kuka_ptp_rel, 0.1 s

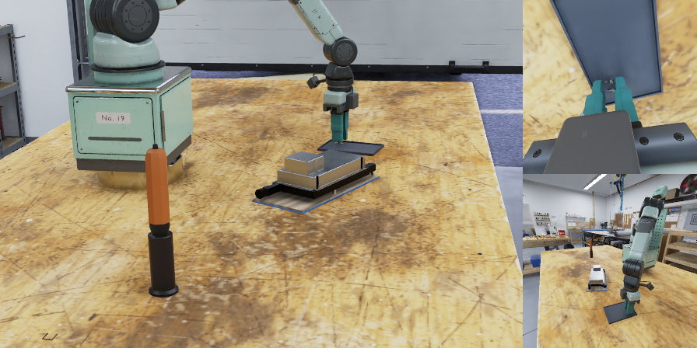R joints -49 67 -14 81 23 36 44, 431 328 26, 0 0 -100, -35 -94 0, 16. Camera 637 -1728 570, -19 94 -30, 98 19 -2

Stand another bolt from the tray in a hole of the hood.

PTP_REL {A1 -0.22, A2 0.37, A3 -0.23, A4 -0.49, A5 -0.31, A6 0.44, A7 0.13}
